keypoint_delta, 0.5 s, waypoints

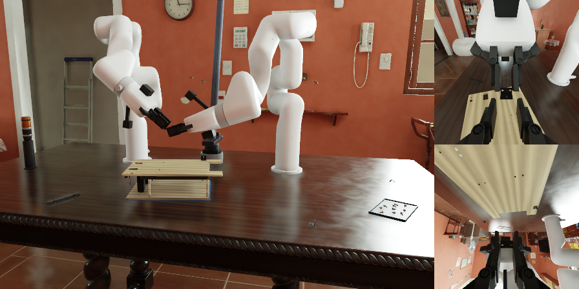R -183 150 1176, 75 64 -17, 22 0 98, 19. L -131 179 1163, -92 32 24, 25 -1 97, 32. Camera 386, 0 19 98, 100 -1 0

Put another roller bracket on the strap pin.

R500500500502500508498500491 L491503503500499499500499499
